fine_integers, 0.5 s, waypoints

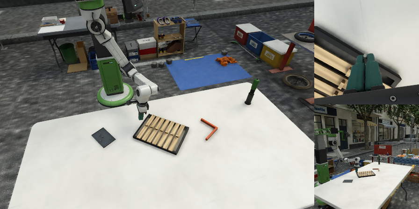R 697 169 71, 1 -15 -99, -100 -3 -1, 6. Base. Camera 1609 83 1032, -71 16 -68, 24 97 -3
69727,16877,7068,21788,-21118,1726,613,0,0,0

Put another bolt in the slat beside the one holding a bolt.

66641,27298,7375,24992,-13044,6832,12,0,-2,0
